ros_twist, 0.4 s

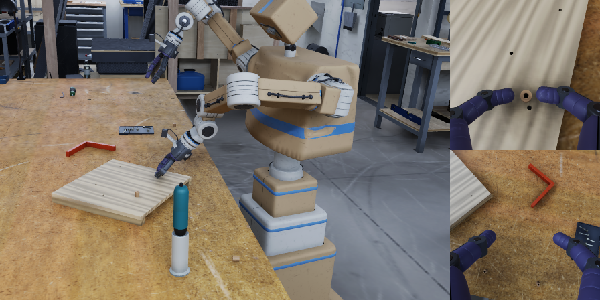R 426 -321 1049, 53 0 -85, 0 -100 0, 70, tips 0 -44 146, 0 43 147. L 496 -6 800, 60 -29 -75, -43 -90 1, 23, tips 0 21 130, 0 -19 131. Base. Camera 890 1405 1440, -39 -85 -35, -92 39 5

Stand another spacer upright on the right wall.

right_twist: {linear: {x: 0.000, y: 0.000, z: 0.000}, angular: {x: 0.00, y: 0.00, z: 0.00}}
right_gripper: {position: 0.070}
right_thumb: {thumb_x: 0.000, thumb_y: 0.000, thumb_z: 0.000}
right_index: {index_x: 0.000, index_y: 0.000, index_z: 0.000}
left_twist: {linear: {x: -0.010, y: 0.048, z: 0.057}, angular: {x: -0.23, y: 0.23, z: 0.36}}
left_gripper: {position: 0.023}
left_thumb: {thumb_x: 0.000, thumb_y: 0.000, thumb_z: 0.000}
left_index: {index_x: 0.000, index_y: 0.000, index_z: 0.000}
cmd_vel: {linear: {x: 0.000, y: 0.000}, angular: {z: 0.000}}
